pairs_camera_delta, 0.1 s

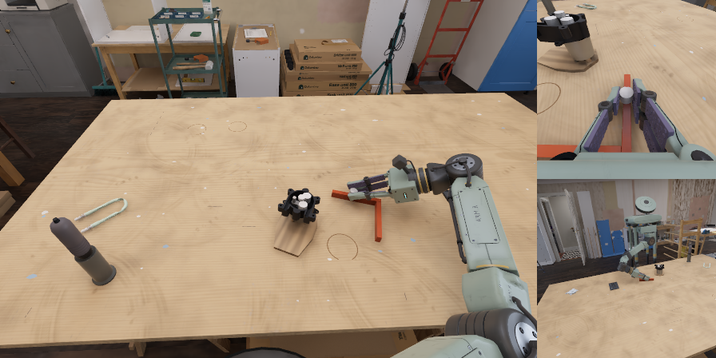R 239 35 724, -84 20 51, 27 -66 70, 19. Base. Camera 554, 0 -73 -68

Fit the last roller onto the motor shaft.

position x=+0 y=-1 z=+1 grip=+15 | base forward=+0 left=+0 turn_left=+0.0
